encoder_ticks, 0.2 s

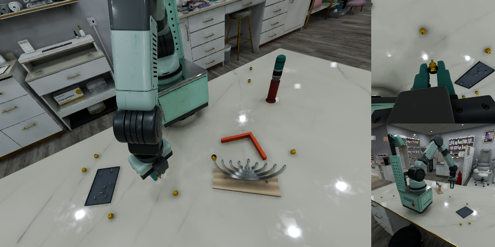R joints 13 40 -19 115 8 35 -49, 344 -247 911, -19 -5 -98, 24 -97 0, 17. Camera 637 -253 1330, -67 29 -68, 51 84 -15
2197,2506,1831,3352,2140,2448,1489,17

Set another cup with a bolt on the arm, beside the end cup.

2118,2467,1841,3369,2107,2464,1508,14
